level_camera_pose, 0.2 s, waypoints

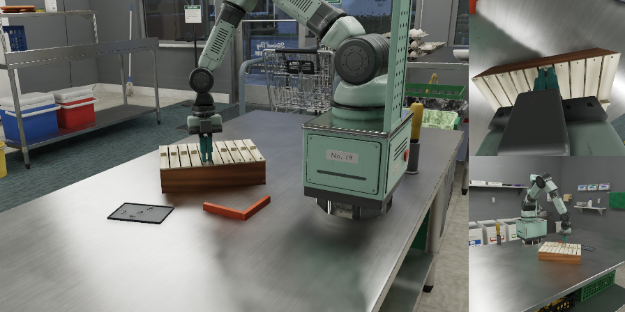R -92 418 1269, 3 99 -13, -99 1 -16, 6. Camera 513, -1 31 95, 100 3 0
R477605567503599487401501484006

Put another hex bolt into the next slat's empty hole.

R477605567503599487401501484000
